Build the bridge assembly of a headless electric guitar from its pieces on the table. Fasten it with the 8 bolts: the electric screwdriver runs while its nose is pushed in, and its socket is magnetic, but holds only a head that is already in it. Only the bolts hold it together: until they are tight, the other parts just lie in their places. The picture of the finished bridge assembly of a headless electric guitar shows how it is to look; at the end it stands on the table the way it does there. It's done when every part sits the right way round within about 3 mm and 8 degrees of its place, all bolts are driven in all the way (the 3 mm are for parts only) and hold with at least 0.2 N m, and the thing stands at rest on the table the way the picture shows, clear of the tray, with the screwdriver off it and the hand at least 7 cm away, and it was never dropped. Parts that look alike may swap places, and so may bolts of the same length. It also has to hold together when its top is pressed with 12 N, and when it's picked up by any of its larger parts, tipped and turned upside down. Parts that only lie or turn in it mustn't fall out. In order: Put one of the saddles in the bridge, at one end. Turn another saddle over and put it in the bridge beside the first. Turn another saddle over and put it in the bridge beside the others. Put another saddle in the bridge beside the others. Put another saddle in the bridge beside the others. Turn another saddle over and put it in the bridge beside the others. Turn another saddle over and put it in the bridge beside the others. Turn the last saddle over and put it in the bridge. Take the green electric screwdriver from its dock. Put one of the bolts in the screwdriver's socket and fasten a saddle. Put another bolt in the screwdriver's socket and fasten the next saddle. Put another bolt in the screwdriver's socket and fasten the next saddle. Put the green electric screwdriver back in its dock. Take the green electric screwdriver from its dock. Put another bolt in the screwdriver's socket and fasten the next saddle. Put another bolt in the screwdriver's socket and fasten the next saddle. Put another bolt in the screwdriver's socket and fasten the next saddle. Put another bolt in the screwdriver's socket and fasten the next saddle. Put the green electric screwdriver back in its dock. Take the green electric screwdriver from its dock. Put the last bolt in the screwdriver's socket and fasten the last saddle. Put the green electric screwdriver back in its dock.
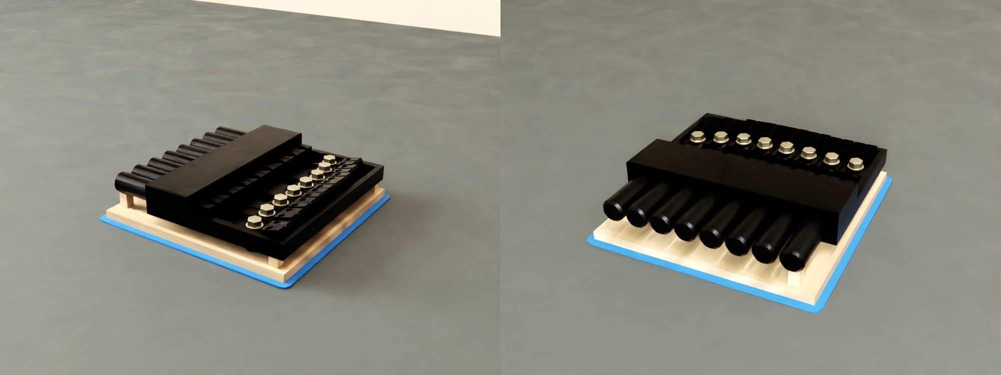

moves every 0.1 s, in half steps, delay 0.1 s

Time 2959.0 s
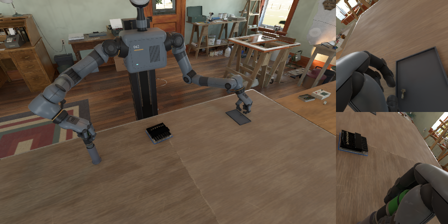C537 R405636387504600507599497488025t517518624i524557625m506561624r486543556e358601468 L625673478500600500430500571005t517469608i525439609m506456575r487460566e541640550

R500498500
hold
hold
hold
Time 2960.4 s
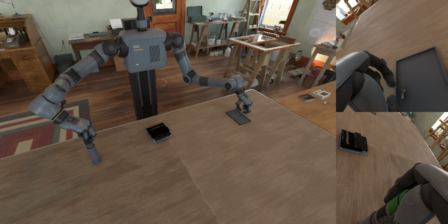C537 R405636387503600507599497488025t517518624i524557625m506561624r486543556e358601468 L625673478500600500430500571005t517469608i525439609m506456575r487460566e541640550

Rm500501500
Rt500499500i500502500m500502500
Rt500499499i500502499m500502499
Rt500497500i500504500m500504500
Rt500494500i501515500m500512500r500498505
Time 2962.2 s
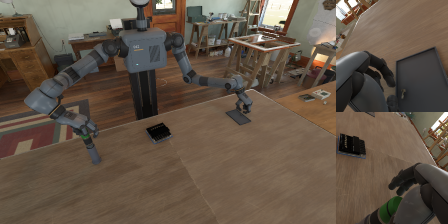C537 R405627386503600506599497488070t517503624i528590625m506590624r487540567e358598466 L625673478500600500430500571005t517469608i525439609m506456575r487460566e541640550

R496416494
R498426495
R500450496
hold
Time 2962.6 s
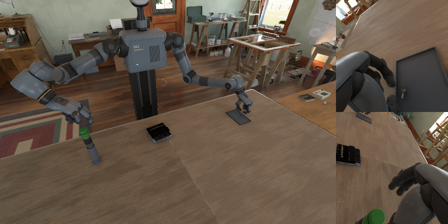C537 R404609385503600506599497488070t517503624i528590625m506590624r487540567e359591463 L625673478500600500430500571005t517469608i525439609m506456575r487460566e541640550

R500498500
hold
hold
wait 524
R501518503497500501500
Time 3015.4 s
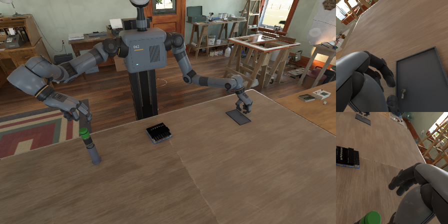C537 R404607385503600506599497488070t517503624i528590625m506590624r487540567e359590462 L625673478500600500430500571005t517469608i525439609m506456575r487460566e541640550

R504542506495500502500
R506558507492500503500
R505562504491500505500
R504562502494500504500
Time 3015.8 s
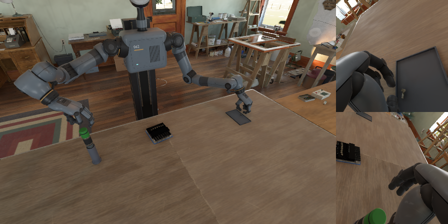C537 R405614386502600503599499488070t517503624i528590625m506590624r487540567e358593465 L625673478500600500430500571005t517469608i525439609m506456575r487460566e541640550

R502560501
R500560500e498516510
R499558497
R498548499
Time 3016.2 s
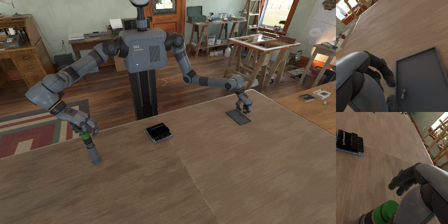C537 R405627386500600500599500488070t517503624i528590625m506590624r487540567e357598468 L625674478500600500430500571005t517469608i525439609m506456575r487460566e541640550

R500534500
R499522502
R499514502
hold
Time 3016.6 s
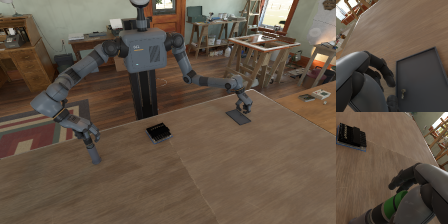C537 R405635386500600500599500488070t517503624i528590625m506590624r487540567e357601469 L625673478500600500430500571005t517469608i525439609m506456575r487460566e541640550

hold
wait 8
Rt500504500i500497500m500495500
Ri500496500
Rt500504500m500495500
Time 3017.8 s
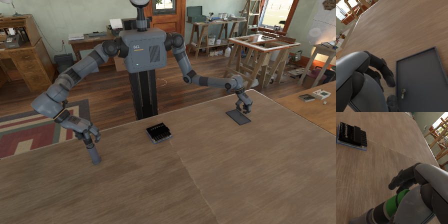C537 R405636386500600500599500488069t517504624i527590625m506589625r487540567e357601469 L625673478500600500430500571005t517469608i525439609m506456575r487460566e541640550

Rt500504500i500496500m500495500
Rt500504500i500496500m500495500
Rt500504500i500496500m500495500
Rt500504500i500496500m500495500
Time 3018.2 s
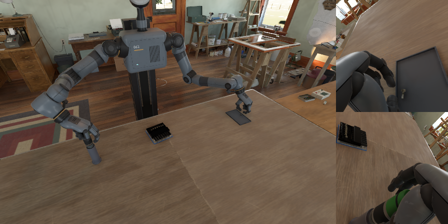C537 R405636386500600500599500488058t517509624i527584625m506582625r487540567e357601469 L625673478500600500430500571005t517469608i525439609m506456575r487460566e541640550

Rt500504500i500496500m500495500
Rt500504500i500495500m500495500
Rt500504500i500495500m500495500
Rt500504500i500495500m500495500
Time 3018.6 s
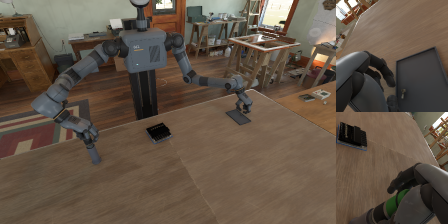C537 R405636386500600500599500488048t517513624i527579625m506576625r487540567e357601469 L625673478500600500430500571005t517469608i525439609m506456575r487460566e541640550

Rt500499500i499495500m500495500
Ri499494500m500495500
Ri499494500m500495500
Ri499494500m500495500
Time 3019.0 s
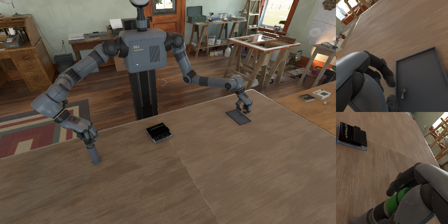C537 R405636386500600500599500488041t517514624i526573625m506570625r487540567e357601469 L625673478500600500430500571005t517469608i525439609m506456575r487460566e541640550

Ri499494500m500495500
Ri499494500m500495500
Ri499494500m500495500
Ri499493500m500495500
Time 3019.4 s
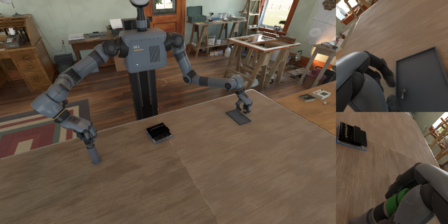C537 R405636386500600500599500488035t517513624i525565625m506564625r487540567e357601469 L625673478500600500430500571005t517469608i525439609m506456575r487460566e541640550

Ri499493500m500495500
Rm500499500
Rt500513499i500496498m500497498r500500499
Rt501525496i499492496m500493496r500500497
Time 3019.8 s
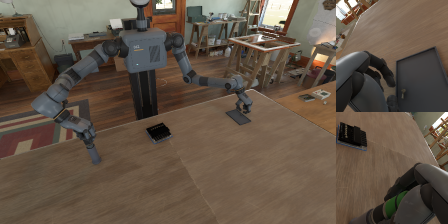C537 R405636386500600500599500488031t517512624i525559626m506559625r487540567e358601469 L625673478500600500430500571005t517469608i525439609m506456575r487460566e541640550

Rt502533492i499487494m500489494
Rt503530493m500488494r500500497
R502500501t503531493i499483494m500486494r500500497
Rt503530493m500485494r500500497
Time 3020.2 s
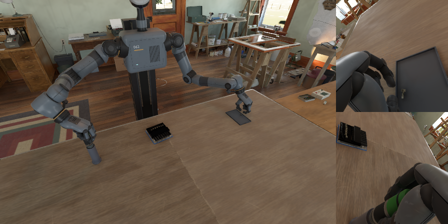C537 R405636386500600500599500488027t517517623i525560625m506560624r487540564e357601469 L625673478500600500430500571005t517469608i525439609m506456575r487460566e541640550

Rr500500497
Rt503531492r500500497
hold
Rr500501498
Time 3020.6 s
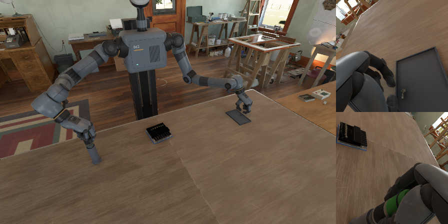C537 R405636386500600500599500488027t516516624i525560625m506559625r487540560e357601469 L625673478500600500430500571005t517469608i525439609m506456575r487460566e541640550

Rm500486493r500501498
hold
Rr500501499
hold
Rr500501499
Rr500501499
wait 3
Rt504531492
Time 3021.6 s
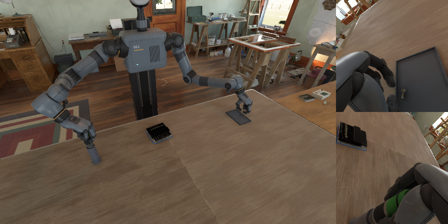C537 R405636386500600500599500488027t516516624i525560625m506559625r486543556e357601469 L625673478500600500430500571005t517469608i525439609m506456575r487460566e541640550

hold
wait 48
R500498500
R500492500
R500480500
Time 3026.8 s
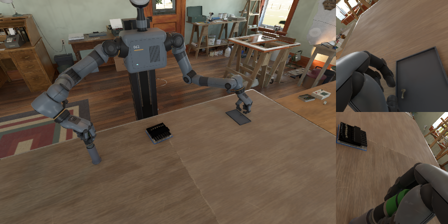C537 R405636386500600500599500488027t517516624i525560625m506559625r486543556e357601469 L625673478500600500430500571005t517469608i525439609m506456575r487460566e541640550

R500460500
R499438502t503531492
R499414502
R499400502
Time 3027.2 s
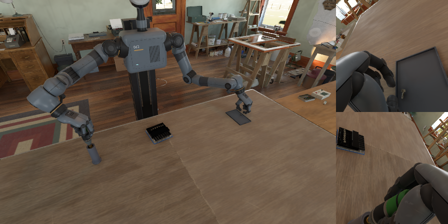C537 R405627386500600500599500488027t517516624i525560625m506559625r486543556e357599468 L625673478500600500430500571005t517469608i525439609m506456575r487460566e541640550

R499394502
R500400500
R500418500
R508440506500498500500
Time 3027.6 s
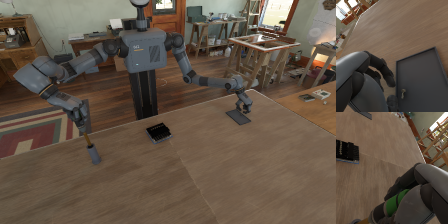C537 R405606386500600500599500488027t517516624i525560625m506559625r486543556e357591465 L625673478500600500430500571005t517469608i525439609m506456575r487460566e541640550

R527466514500494500500
R550486526500488500500
R575496538502484501500e507504494
R592494545500480500500
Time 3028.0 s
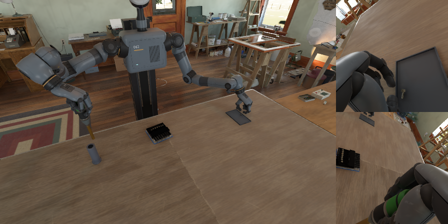C537 R412600390500600500600500494027t517516624i525560625m506559625r486543556e358589462 L624673478500600500430500571005t517469608i525439609m506456575r487460566e541640550

R596496549500478500500
R598500550500478500500
R598500550501480498500
R598498550501478498500
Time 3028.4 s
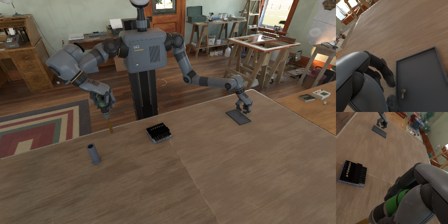C537 R433600400499600500599501510027t517516624i525560625m506559625r486543556e362591459 L625673478500600500430500571005t517469608i525439609m506456575r487460566e541641550

R596498549500478500500
R598496550500478500500
R598496546501478498500
R599498544501478498500
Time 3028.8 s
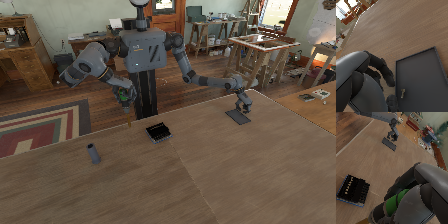C537 R454600411499600501596501526027t517516624i525560625m506559625r486543556e371593453 L625673478500600500430500571005t517469608i525439609m506456575r487460566e541641550

R598500546498480499500
R599500548498480499500
R599498548501478498500
R601496549501478498500
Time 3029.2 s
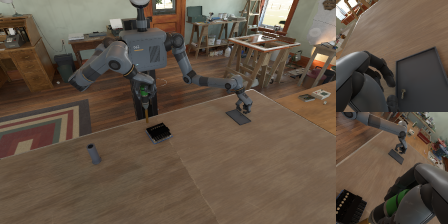C537 R475600420499600500591501541027t517516624i525560625m506559625r486543556e384595446 L625673478500600500430500571005t517469608i525439609m506456575r487460566e541641550

R599496548500480500500
R599496548498478499500
R599500548499478497500
R597504547501480498500
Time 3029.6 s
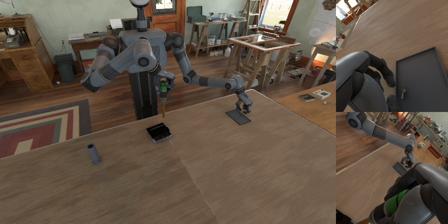C537 R496600430499600500583501556027t517516624i525560625m506559625r486543556e402594441 L625673478500600500430500571005t517469608i525439609m506456575r487460566e541641550

R594510548501480498500
R587514545498480499500
R570518535498484499500
R546516525501490498500
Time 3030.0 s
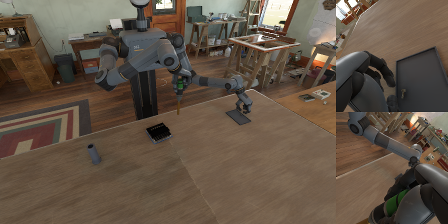C537 R516603440499600500574501567027t517516624i525560625m506559625r486543556e421592441 L625674478500600500430500571005t517469608i525439609m506456575r487460566e541641550

R521508512501496498500
hold
hold
R497498501
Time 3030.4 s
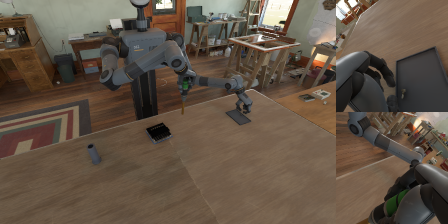C537 R520605442499600501572500570027t517516624i525560625m506559625r486543556e426592442 L625674478500600500430500571005t517469608i525439609m506456575r487460566e541641550

hold
hold
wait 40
Rt502531493
hold
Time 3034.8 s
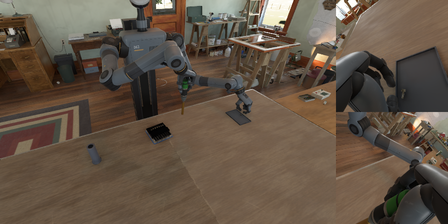C537 R520605442500600501572500570027t517516624i525560625m506559625r486543556e426592442 L625674478500600500430500571005t517469608i525439609m506456575r487460566e541641550

hold
Rt503531492
Ri499485494
hold
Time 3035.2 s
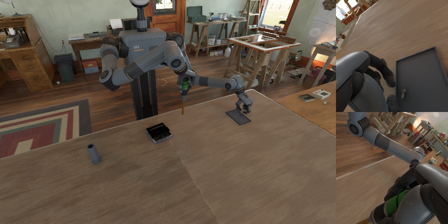C537 R520605442500600501572500570027t516516624i525559625m506559625r486543556e426592442 L625674478500600500430500571005t517469608i525439609m506456575r487460566e541641550

Rt504531492
hold
hold
hold
hold
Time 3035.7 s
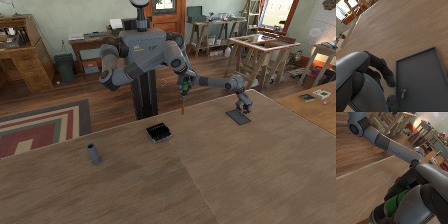C537 R520605442500600501572500570027t516516624i525559625m506559625r486543556e426592442 L625674478500600500430500571005t517469608i525439609m506456575r487460566e541641550

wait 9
Rt504531492
hold
hold
hold
hold
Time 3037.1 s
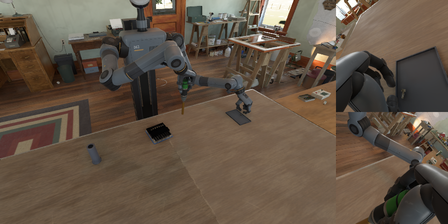C537 R520605442500600501572500570027t517516624i525560625m506559625r486543556e426592442 L625674478500600500430500571005t517469608i525439609m506456575r487460566e541641550

hold
hold
hold
hold
hold
hold
hold
hold
hold
hold
hold
hold
Rt503531492
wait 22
Rt502531492
hold
hold
Rt503531492
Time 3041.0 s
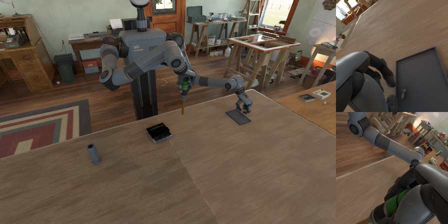C537 R520605442500600501572500570026t516516624i525559625m506559625r486543556e426592442 L625674478500600500430500571005t517469608i525439609m506456575r487460566e541641550

hold
hold
hold
Rt504531492
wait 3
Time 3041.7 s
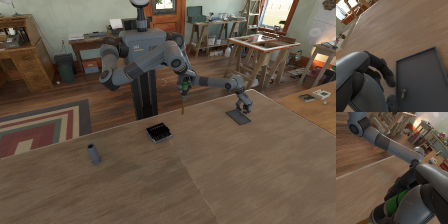C537 R520605442500600501572500570027t517516624i525560625m506559625r486543556e426592442 L625674478500600500430500571005t517469608i525439609m506456575r487460566e541641550

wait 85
Rt504531492
L500500500500496500500t500494500i499505500
L499500497500486500500
L497500497500478500500i499505500
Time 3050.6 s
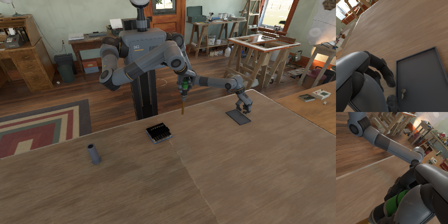C537 R520605442500600501572500570027t518516624i525560625m506559625r486543556e426592442 L625674478500600500429500570004t517468608i525440609m506456575r487460566e540641550

L497500497500476500500t500497500i499505500
L498504495500476500500t500498500i499505500
L499510493500476500500t500497500i499505500
Rt502531492 L498512495500482500500t500496500
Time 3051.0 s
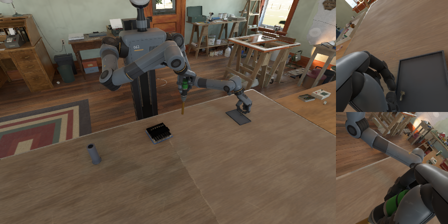C537 R520605442500600501572500570026t518516624i525560625m506559625r486543556e426592442 L624674477499600500418500557000t517462608i524447609m506456575r487460566e538641546

L497508497t500499499i500502499
Lt501498498i500503498m500500498r500500499
Lm500500497r500500498
Lr500500497
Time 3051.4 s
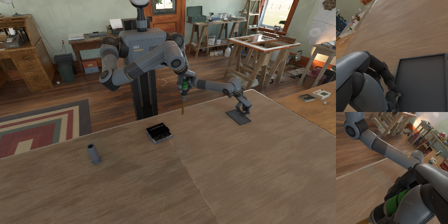C537 R520605442500600501572500570026t517516624i525560625m506559625r486543556e426592442 L624676475499600499414500551000t517461608i524449609m506456574r487460566e536642544

Lm500500498
hold
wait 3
L499502502
L499506502
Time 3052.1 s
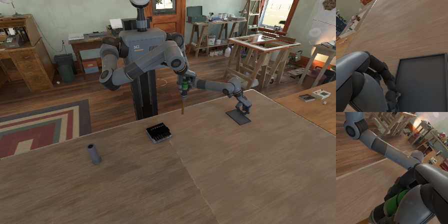C537 R520605442500600501572500570026t517516624i525560625m506559625r486543556e426592442 L624676475499600500414500551000t517461607i524450609m506456571r487460563e536642544

L500508500
L500508500
L500508500
L497508501
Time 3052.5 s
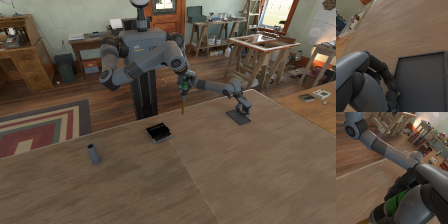C537 R520605442500600501572500570026t517516624i525560625m506559625r486543556e426592442 L624678475499600500414500551000t517461607i524450609m506456571r487460563e536642544

L500498500t500498500
L499498502
hold
hold
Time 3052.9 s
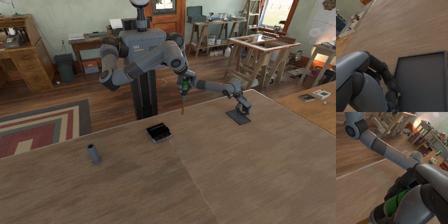C537 R520605442500600501572500570026t517516624i525560625m506559625r486543556e426592442 L624678475499600500414500551000t517461608i524450609m506456571r487460563e536642544

hold
hold
hold
L500500500
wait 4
